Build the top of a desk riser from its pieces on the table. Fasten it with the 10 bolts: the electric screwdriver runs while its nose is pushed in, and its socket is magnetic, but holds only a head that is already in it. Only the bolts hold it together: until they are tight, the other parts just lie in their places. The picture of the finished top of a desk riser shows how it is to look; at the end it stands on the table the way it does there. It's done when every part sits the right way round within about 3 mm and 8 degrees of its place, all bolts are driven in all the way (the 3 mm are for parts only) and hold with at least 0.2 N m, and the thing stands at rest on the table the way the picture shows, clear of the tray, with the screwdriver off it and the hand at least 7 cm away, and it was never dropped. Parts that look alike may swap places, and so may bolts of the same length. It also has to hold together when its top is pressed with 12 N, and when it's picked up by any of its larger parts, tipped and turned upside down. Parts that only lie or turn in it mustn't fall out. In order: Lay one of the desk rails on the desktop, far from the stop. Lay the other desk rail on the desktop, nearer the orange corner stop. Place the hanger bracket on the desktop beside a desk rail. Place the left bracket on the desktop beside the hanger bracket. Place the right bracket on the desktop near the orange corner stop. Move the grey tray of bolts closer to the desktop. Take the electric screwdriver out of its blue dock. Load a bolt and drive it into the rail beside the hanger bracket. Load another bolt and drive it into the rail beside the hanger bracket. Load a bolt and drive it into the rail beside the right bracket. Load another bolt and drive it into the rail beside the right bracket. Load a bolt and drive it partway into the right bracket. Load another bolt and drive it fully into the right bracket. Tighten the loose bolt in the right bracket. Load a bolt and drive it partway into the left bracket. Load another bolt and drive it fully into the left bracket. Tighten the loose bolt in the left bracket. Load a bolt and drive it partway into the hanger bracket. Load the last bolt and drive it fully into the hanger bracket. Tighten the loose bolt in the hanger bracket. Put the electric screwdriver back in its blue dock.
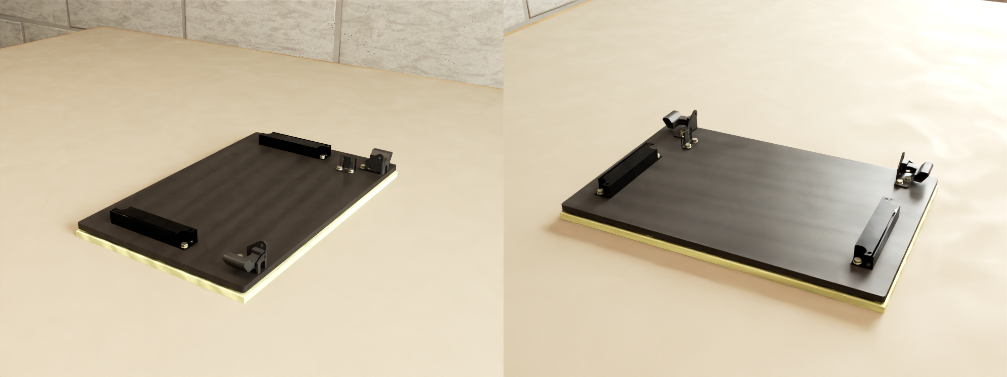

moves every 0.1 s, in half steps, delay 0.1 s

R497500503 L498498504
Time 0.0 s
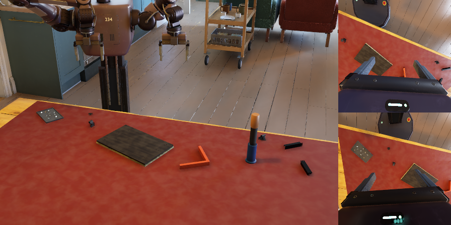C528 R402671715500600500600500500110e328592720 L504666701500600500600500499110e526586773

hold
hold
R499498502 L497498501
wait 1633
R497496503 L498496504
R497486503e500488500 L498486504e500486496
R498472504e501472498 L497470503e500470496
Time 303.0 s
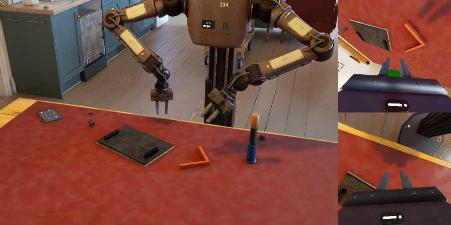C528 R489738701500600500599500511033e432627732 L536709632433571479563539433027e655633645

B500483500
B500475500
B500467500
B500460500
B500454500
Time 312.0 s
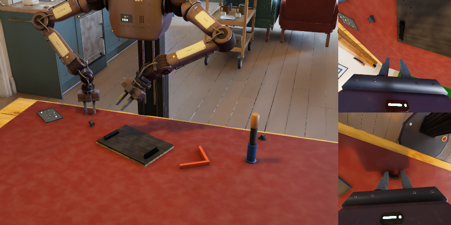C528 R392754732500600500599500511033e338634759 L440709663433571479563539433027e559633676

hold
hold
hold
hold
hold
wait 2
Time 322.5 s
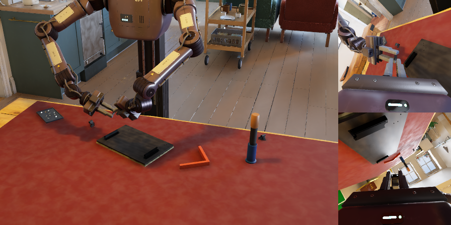C528 R435716660588539472545454577021e347642737 L438711655440549564567574505009e523633661

L488508517
L493506512
L494502508
L497502507
hold
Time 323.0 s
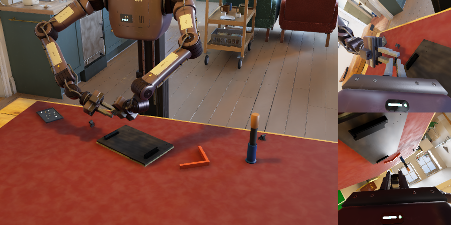C528 R435716660588539472545454577021e347642737 L435713658440549563567574505009e522635661

hold
L501498503500500500491
hold
hold
L504498502
hold
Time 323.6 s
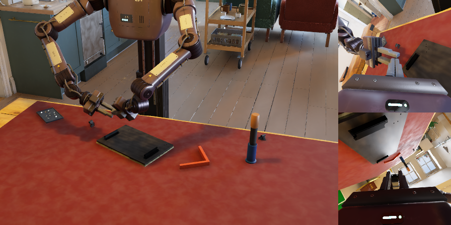C528 R435716660588539472545454577021e347642737 L435713658440549564567574505000e522635662

hold
R499500502 L501498503
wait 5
R501500503500500500515
R501500503500500500514
hold
hold
hold
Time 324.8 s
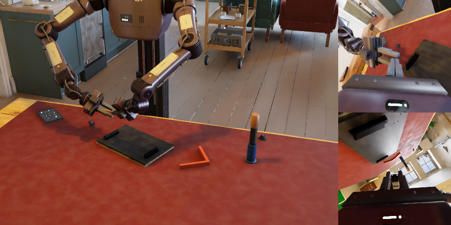C528 R435716660588539472544454577024e347642737 L435713658440549563567574505000e522635662

hold
hold
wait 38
R497496503
R492494503
R484492506
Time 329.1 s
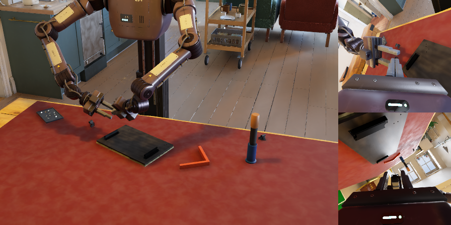C528 R435716660588539472545454577035e347642737 L435713658440549564567574505000e522635662

R478488510
R468484512501500503500e484476506
R461484514503500508500 L502500505498500499500
R460488513505500518500 L503504508493502497500
R460494517508500527500 L505510513486504492500
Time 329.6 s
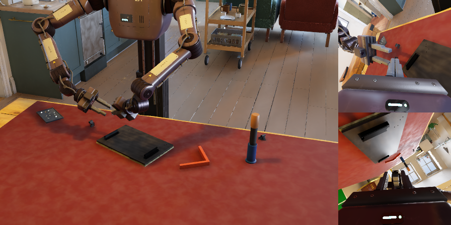C528 R426713662586543473547455576035e342635741 L435714658441550563567574504000e523635662

R460498517510500537500 L509518519477506488500
R457500519513500545500 L512524527468508484500
R455502518516498548500 L514530532460512481500
R455502520515498550500 L516534533457514479500
R453500519515500550500 L518534534456516476500
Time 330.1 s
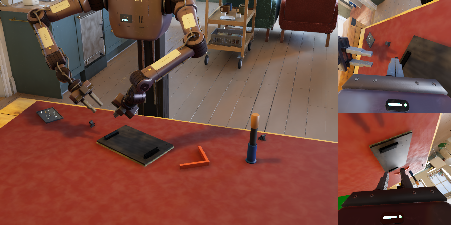C528 R415713666566572479560466572035e339626741 L437719664452571552575563483000e528633662

R453500519517500551500e510468456 L517532536455516474500
R452500521516500553500 L517532536457516473500
R451498518515500552500 L519532532458518471500e448490489
R453496517514500548500 L520532530463518471500
R459494515513500540500 L518532529466516472500
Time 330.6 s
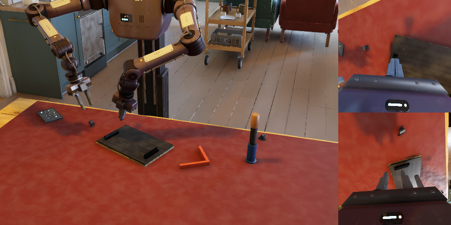C528 R401713672525596491572488568035e341618731 L441729673479595523582529450000e523630660

R471496511511500531500 L514534523471514477500
R483496508506500520500 L510538517479512484500
R493496506504500511500 L508540512489506491500
L506538507495502496500
L504528502
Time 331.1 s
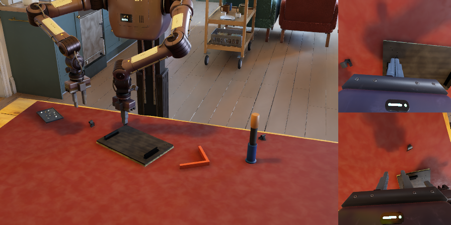C528 R394712674501600499574500568035e345615723 L444739678499600501578502437000e508634661

L501518503
L501508503500500500500
L502502501
hold
hold
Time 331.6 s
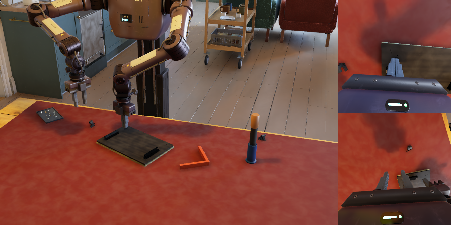C528 R394712674501600500574500568035e345615723 L444744679500600501578501437000e507637662

hold
hold
hold
hold
hold
hold
R502500501499500502500
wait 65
L503502503
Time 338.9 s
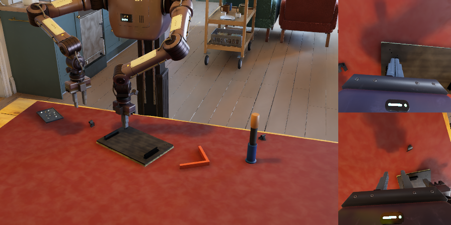C528 R394713674500600499574500568035e345616722 L445744678500600501578501437000e507637662

L505508504e494500499
Re502494494 L505512504
L505512504
L505510504
L504506502
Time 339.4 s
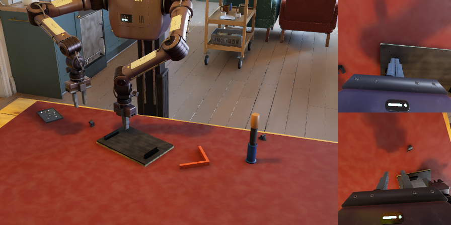C528 R394713674500600499574501568035e345615722 L445747679500600501578501437000e506637663

L501502503
L501502503
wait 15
L502500501500500500514
L502500501500500500512
hold
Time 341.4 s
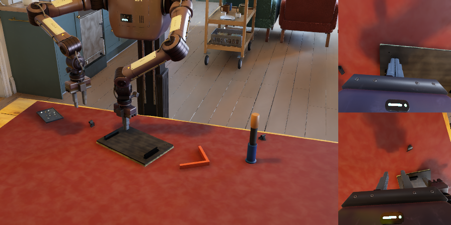C528 R394713674500600499574500568035e345615722 L445748679500600501578500437000e506638663

hold
hold
hold
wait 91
L501494503
L502486501
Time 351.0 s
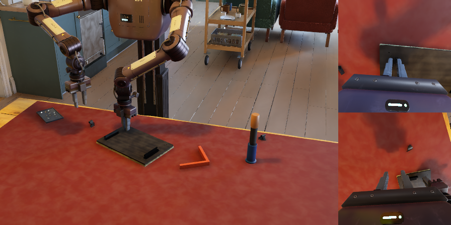C528 R394713674500600499574500568035e345615722 L445748679500600501578500437012e506638663

L506474501
L510462502500498500524
L522458499500496500500
L541462496500492500500
L561474494500486500500e559478490
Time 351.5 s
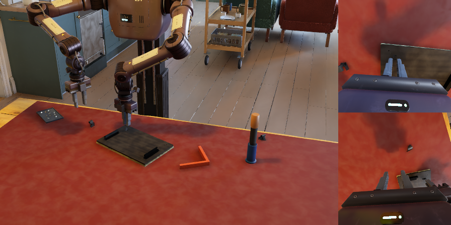C528 R394713674500600499574500568035e345615722 L448740679500600501578501438012e510634661

L581486494500484500500
L594494495500482500500
L599498493500480500500e593482512
L601500494500480500500
R501498503 L602500492500480500500
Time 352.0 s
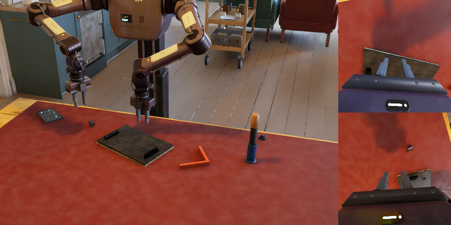C528 R394713674500600499574500568035e345615722 L469736677500600500587500451036e532629661

L602500492500480500500e589476532
L598498490500480500500
L598496490500478500500
L600498491501478498500
L599500493501480498500e570470554
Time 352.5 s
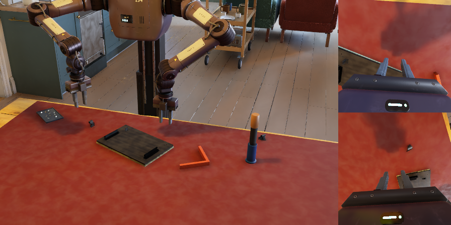C528 R394712674500600499574501568035e345615722 L500736673499600500596501472036e563621675

L599498493500480500500
L600498491498480499500
L601498494498480499500
L599496493500480500500
L599496493500480500500
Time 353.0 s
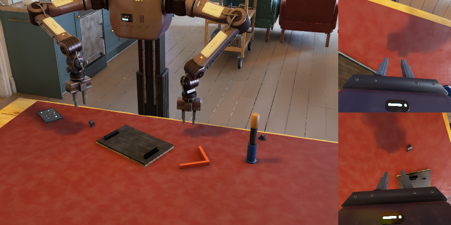C528 R394713674500600499574501568035e346615722 L525736671500600500599500489036e577615689

L597496492500480500500
L597496492500478500500
L597498492500478500500
L599498493499480497500
L597496492499480497500e512494533
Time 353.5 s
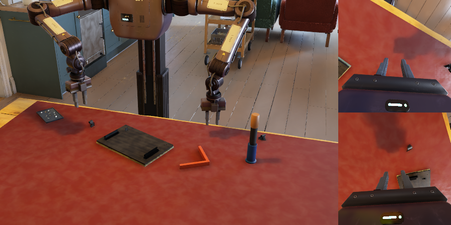C528 R394712674500600499574501568035e346615722 L552735668499600500600501509036e585609705

L595496491500480500500
L597496492500480500500
L599496493500480500500
L599498493500478500500
L599498493498478499500
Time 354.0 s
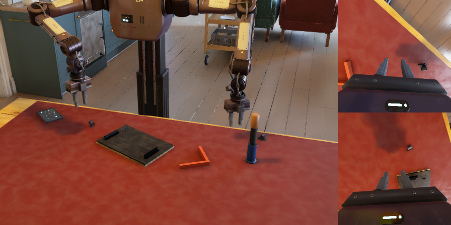C528 R394712674500600499574501568035e345615722 L580735665499600500596500528036e587607711

L595498493498480499500
L592500494501482498500
L579506495501484498500
L561516494498486499500
L538526497498492499500
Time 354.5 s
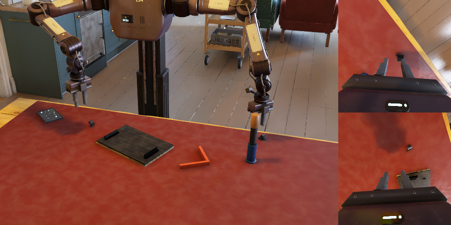C528 R394712674500600499574501568035e345615722 L605736663500600500589500545036e586608708

L520530500500496500500
L507526503
L501518503
L498508504
hold
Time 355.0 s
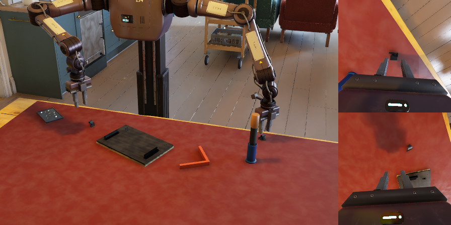C528 R394713674500600499574501568035e345615722 L611743662499600500587500549036e583613701

hold
hold
hold
hold
hold
L499498502
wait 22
L497504501
L497510501
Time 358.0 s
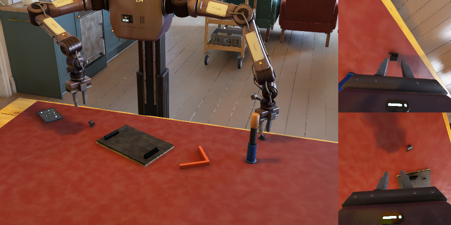C528 R394712674500600499574501568035e345615722 L611744662500600500587500549036e583614701

L497516501
L497520501
L499520502
L499520502
L499516502
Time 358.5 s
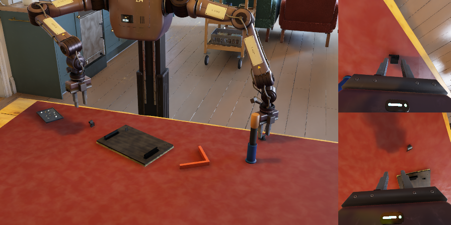C528 R394712674500600499574501568035e345615722 L611749662499600500587500549036e581617698

L497512503
L499506502
L499504502
hold
hold
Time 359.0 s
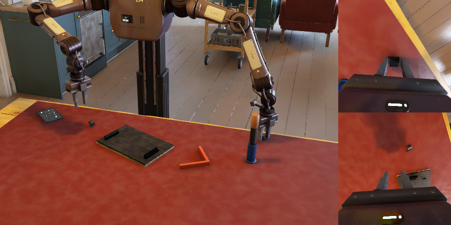C528 R394712674500600499574501568035e345615722 L611752662499600500587500549036e580620696

L499496502499500497464
hold
L499496502500500500500
L499498502
hold
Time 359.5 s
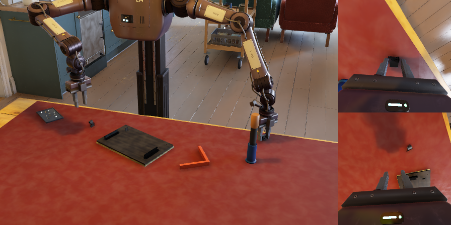C528 R394712674500600499574501568035e345615722 L611752662500600500587500549036e580620696

hold
hold
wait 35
R499498502501500498507 L499496502
R505498498502504494500 L498490504
R512496492505510489500 L497480503
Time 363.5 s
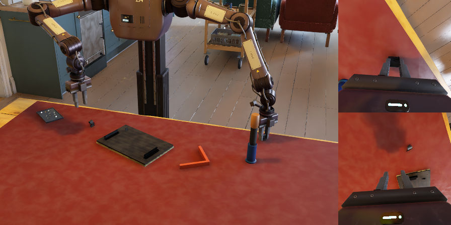C528 R394712674500600500574500568035e345615722 L611752661500600500587500549024e580620696

R523494488511520481500 L493466501
R532492481516528474500 L487456501499504502500
R540488474521534468500 L469456502500510504500
R544486469525538463500 L448460504501516507500
R547484466529538463500 L425468502502522510500
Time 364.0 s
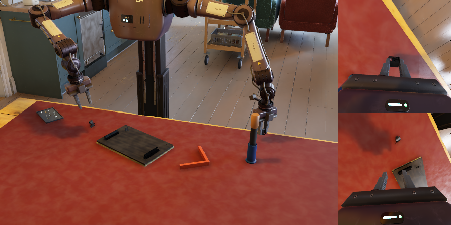C528 R402711669521597509584477549042e347618720 L608743662499600500589501546024e584613702

R547484466533538464500e539516460 L408478502503526512500
R547484468537536466500e547506453 L400484500503530512500
R547484468538534467500e555502450 L396484499501530513500
R545484472537530470500 L396484499500530515500
R544490478533526475500e563510455 L397484501500530515500
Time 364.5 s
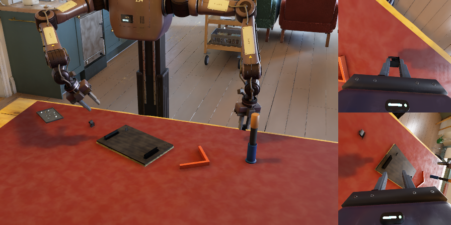C528 R416706658561575526578437500042e361622707 L580737661487599504597512519024e586609706

R544502489526518481500 L397484501498530514500
R540510498516512487500 L395484500496530514500
R537518510508506492500 L396486503498530514500
R529518513 L394484502497530516500
R519514511500500500500 L395486500495530515500
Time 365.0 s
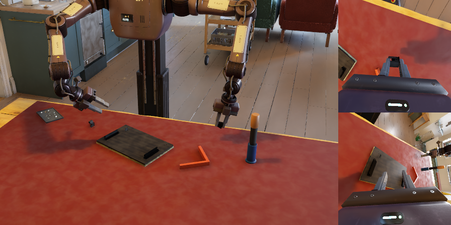C528 R427708655573561529567429479042e370626702 L555734661477597507597524493024e585609704

R511508509 L398486499494530515500
R506504507 L397486501493530517500
L396486503495528517500
L396484503493528517500
L394484502491528516500
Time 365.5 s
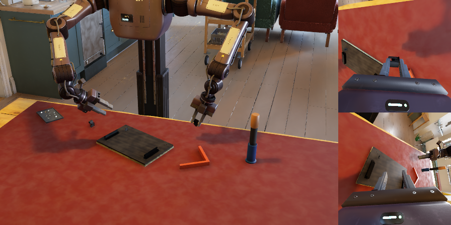C528 R430710656573561530567429479042e370629703 L526730661465593511586537465024e582612697

L395484500491528516500e475516457
Re502494496 L397484501490528518500
L396484499490528518500
L394484502490526518500
L394484502488526517500
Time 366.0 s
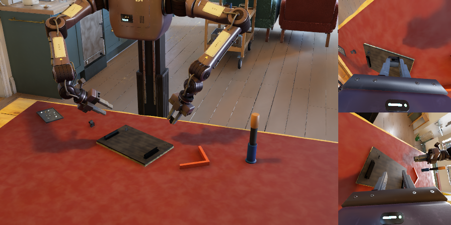C528 R430710656573561529567429479042e370628703 L497726661454588514567545441024e575616687

L395482500487526516500
L395484500486526518500
L395482500488526519500
L397484501486524518500
L400484500485524520500
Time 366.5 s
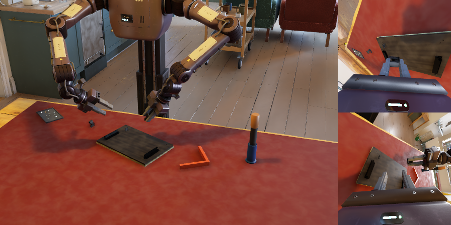C528 R430710656573561530567429479042e370628703 L469722660444581518541546421024e563622676

L401484503485524520500
L401482503484522517500e439518465
L410484500485518515500
L426486501488516512500
L449490502492512509500
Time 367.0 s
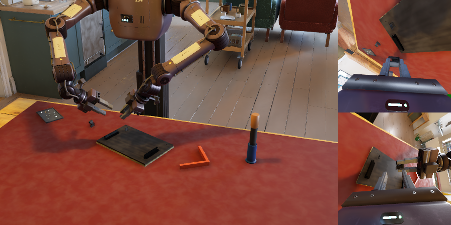C528 R430710656573561529567429479042e369628703 L442718660435573520516539409024e549628667

L469494502495506507500
hold
L499498502
hold
hold
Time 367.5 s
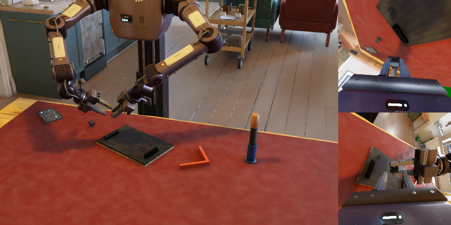C528 R430710656573561529567429479042e369628703 L434717660432571521509535407024e544630665

hold
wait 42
R502500505
R506502507
R511506509
R516510513
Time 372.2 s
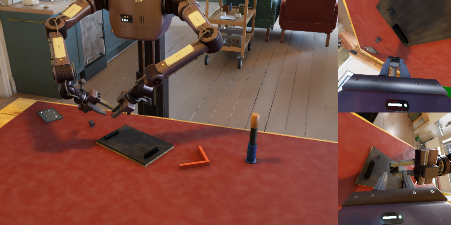C528 R431711657573561529567429479042e369628703 L434717660432571521509536407024e544629665

R516512513
R513510510
R514510508
R513510510 L499498502
R513510510
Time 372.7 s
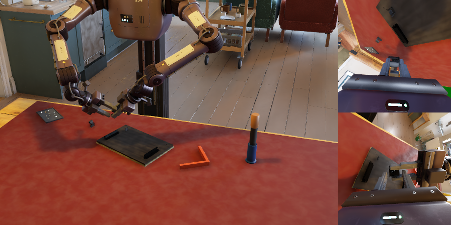C528 R435715659573561530567429479042e370631704 L434717660432571521509536407024e544629665

R513508510
R511506509
R507504505
R505502504
hold
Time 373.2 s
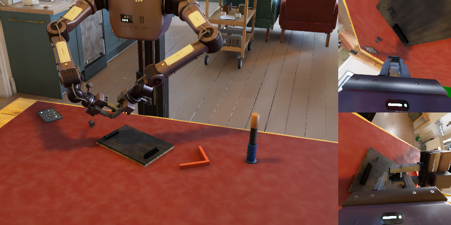C528 R437717660573561529567429479042e371633704 L434717660432571521509536407024e544629665

R500498504
R498498504500500500460
R498498504500500500460
R501498503500500500460
hold
R500498504500500500462
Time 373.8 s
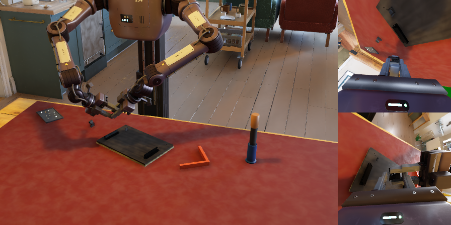C528 R437717660573561530567429479039e371633704 L434717660432571521509536407024e544629665

hold
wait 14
L499500502500500500514
hold
hold
hold
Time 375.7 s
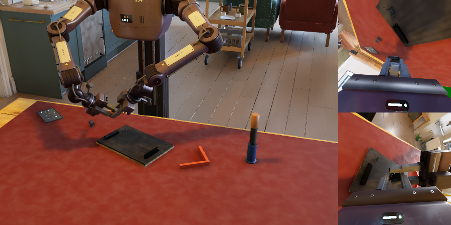C528 R437717660573561530567429479030e371633704 L433717660432571521508536407025e543630665

hold
hold
hold
hold
hold
hold
L501498503
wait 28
L502496501
L506492501
L513484499
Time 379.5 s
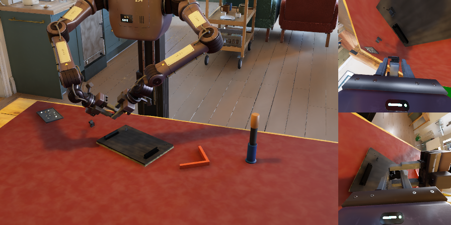C528 R437717660573561530567429479030e371633704 L434717660432571521509536407038e544629665

L519478497
R500498504497500501500 L527476492497500497500
R500498504496498500500 L537474490497500492500e517470501
R502502510489490500500 L549480488495500482500
R504506515478482501500 L558490488492500473500
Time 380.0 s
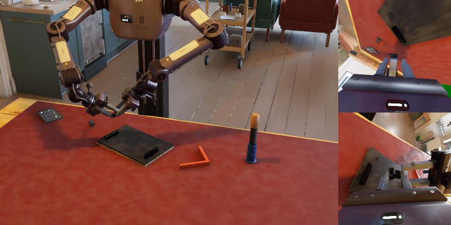C528 R437717660573562529568429481030e370633704 L440712658434573520510534407038e549624666

R506512522464472502500 L566500487488502462500
R506514527453460504500 L573504483486502452500
R507518529446452505500 L577506483485500450500e471464477
R509518530444446504500e485478500 L579506484485500448500
R508518532447442506500 L574504484486500452500
